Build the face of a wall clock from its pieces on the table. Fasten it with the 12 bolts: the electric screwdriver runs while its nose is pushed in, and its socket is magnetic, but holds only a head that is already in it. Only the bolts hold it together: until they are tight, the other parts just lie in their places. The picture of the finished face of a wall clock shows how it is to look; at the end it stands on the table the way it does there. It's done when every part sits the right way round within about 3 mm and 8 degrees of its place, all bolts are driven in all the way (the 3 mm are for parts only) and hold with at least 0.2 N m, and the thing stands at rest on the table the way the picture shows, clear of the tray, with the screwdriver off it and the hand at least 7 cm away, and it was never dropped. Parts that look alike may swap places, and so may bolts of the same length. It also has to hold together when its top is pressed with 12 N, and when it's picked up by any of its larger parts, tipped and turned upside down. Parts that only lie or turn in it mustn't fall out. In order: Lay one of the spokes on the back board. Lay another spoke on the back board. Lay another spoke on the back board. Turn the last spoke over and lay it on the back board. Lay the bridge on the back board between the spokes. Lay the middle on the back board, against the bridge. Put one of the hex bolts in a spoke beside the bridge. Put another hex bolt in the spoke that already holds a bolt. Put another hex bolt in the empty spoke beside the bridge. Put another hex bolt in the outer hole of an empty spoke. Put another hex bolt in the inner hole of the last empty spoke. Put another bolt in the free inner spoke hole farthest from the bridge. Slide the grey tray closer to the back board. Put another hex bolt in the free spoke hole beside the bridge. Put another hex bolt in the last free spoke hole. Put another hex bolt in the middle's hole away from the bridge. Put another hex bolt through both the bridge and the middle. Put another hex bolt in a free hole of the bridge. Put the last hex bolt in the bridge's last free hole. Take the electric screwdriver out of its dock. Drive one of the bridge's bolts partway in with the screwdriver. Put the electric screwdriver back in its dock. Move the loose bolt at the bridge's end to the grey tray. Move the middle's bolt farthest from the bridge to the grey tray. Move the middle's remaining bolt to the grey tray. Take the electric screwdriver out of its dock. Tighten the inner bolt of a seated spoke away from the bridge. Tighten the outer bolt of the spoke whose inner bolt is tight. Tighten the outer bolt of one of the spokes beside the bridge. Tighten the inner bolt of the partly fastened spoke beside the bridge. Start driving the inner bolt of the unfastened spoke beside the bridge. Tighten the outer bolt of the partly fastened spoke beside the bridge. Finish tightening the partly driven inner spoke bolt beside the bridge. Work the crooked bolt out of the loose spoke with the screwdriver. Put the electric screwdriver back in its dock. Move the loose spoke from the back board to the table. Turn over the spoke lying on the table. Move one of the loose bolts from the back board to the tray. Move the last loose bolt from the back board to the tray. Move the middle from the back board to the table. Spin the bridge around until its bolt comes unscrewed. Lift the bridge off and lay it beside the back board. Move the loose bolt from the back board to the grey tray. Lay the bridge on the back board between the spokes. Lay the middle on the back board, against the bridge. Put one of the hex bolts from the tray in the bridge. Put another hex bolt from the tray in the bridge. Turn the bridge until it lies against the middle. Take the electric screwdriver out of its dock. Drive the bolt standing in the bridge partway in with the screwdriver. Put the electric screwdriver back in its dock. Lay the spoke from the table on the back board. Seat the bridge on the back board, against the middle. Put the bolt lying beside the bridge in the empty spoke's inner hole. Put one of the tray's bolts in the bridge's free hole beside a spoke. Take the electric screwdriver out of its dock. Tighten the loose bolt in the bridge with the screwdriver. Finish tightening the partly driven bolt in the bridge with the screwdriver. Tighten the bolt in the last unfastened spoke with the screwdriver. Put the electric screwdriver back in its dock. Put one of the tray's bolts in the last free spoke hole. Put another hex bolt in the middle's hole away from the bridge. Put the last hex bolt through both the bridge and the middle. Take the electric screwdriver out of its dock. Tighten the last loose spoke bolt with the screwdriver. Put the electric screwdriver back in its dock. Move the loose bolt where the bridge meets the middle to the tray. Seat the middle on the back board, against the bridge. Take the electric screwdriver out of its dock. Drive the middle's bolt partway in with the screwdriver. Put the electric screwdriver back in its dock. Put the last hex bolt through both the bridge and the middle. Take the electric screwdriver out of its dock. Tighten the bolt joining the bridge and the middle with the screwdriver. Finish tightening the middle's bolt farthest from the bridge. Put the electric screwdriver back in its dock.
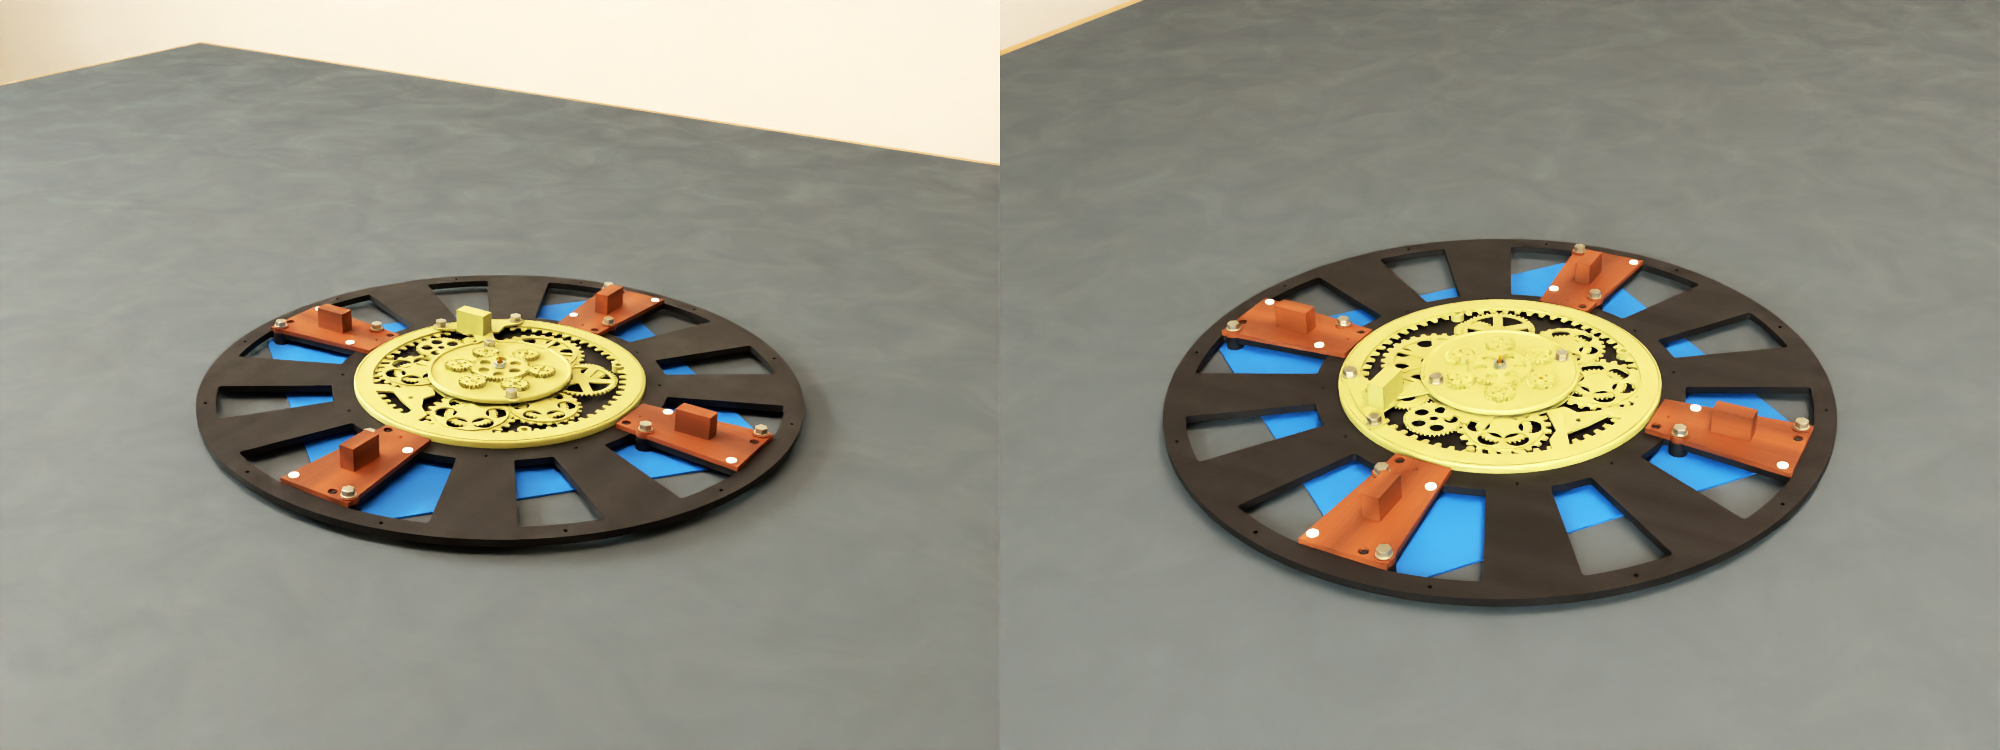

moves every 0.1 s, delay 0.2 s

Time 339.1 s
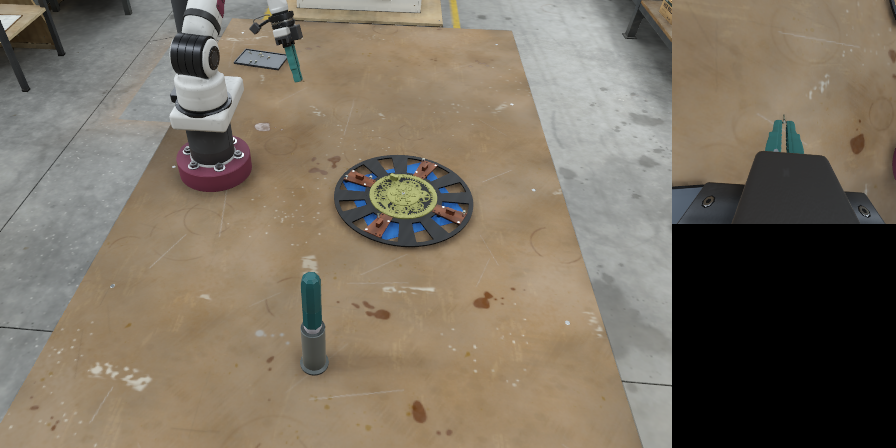C543 R477688594527591467479473406006

R531498450484476504500
R530498450484476504500
R531498449483477505500
R532497448482478506500
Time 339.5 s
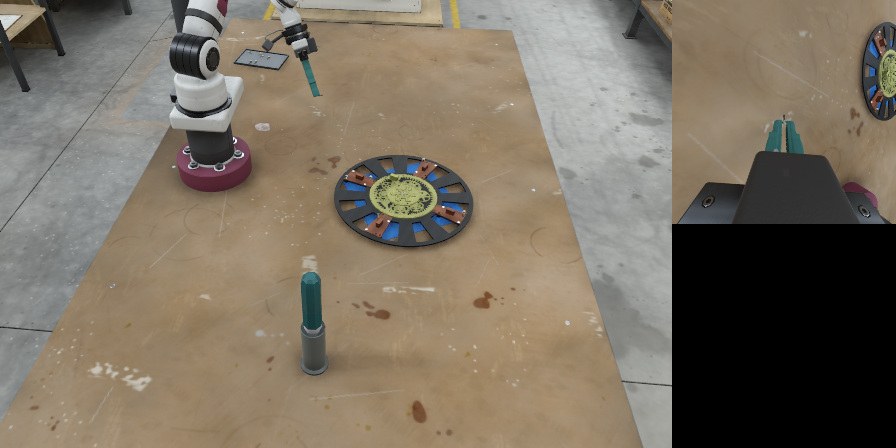C543 R491687574534585460513453412006

R532497448482478506500
R532499448482478506500
R532499449481479507500
R532499450481480507500
